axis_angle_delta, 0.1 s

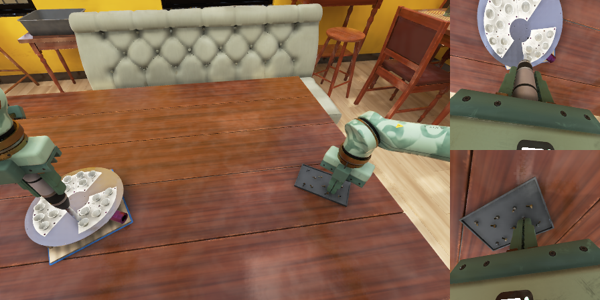R 492 -371 775, -3 4 -100, -76 -65 0, 2. L 478 309 932, 0 0 -100, 0 -100 0, 32. Base. Head -8 46. Camera 174 -11 1306, 69 -10 -71, -14 -99 0

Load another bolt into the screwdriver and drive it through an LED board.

right position: 0.0 0.0 -0.1; rotation: 0.04 1.00 -0.01 0.1; gripper: 0.0
left position: -0.1 0.0 -0.4; rotation: 0.12 -0.98 0.12 0.3; gripper: 2.2
base: 0.0 0.0 0.0
